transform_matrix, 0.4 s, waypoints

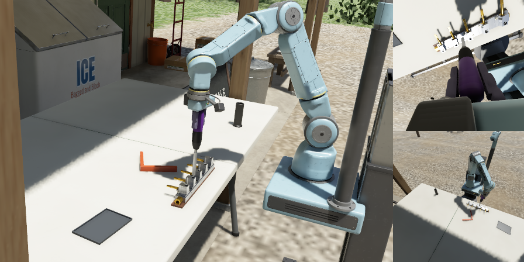R 423 281 234, 1 0 -100, -19 -98 0, 32. Base. Camera -20 1524 720, 31 -88 -36, -93 -36 9
matrix: 0.981 -0.194 0.005 0.423 -0.194 -0.981 -0.002 0.281 0.005 0.001 -1.000 0.234; gripper: 0.032
base: 0.000 0.000 0.000

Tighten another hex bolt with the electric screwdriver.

matrix: 0.980 -0.201 0.002 0.409 -0.201 -0.980 0.000 0.294 0.002 -0.001 -1.000 0.232; gripper: 0.000
